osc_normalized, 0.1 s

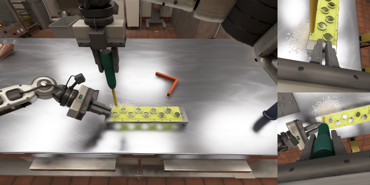R 429 89 230, 1 0 -100, 0 -100 0, 34. L 398 119 57, 0 -82 -57, -100 0 0, 8. Base. Head 0 45. Camera 121 0 434, 71 0 -71, 0 -100 0

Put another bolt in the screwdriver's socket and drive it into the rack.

[0.004, -0.001, -0.009, 0.000, 0.000, 0.000, 0.55, -0.002, -0.001, 0.006, 0.000, 0.000, 0.000, 0.84, 0.000, 0.000, 0.000, 0.000, 0.000]
